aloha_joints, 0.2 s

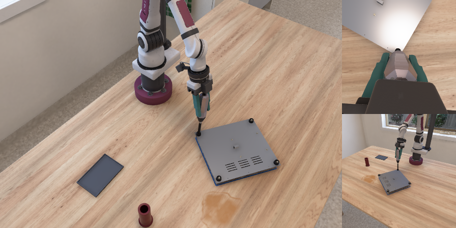R joints 17 2 131 -7 39 -19, 314 -90 184, 24 -4 -97, -17 -99 0, 33. Camera 638 -694 986, -39 50 -77, 78 62 1
[0.298, 0.041, 2.279, -0.124, 0.674, -0.340, 0.41]

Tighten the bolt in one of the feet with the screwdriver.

[0.297, 0.042, 2.281, -0.121, 0.670, -0.342, 0.00]
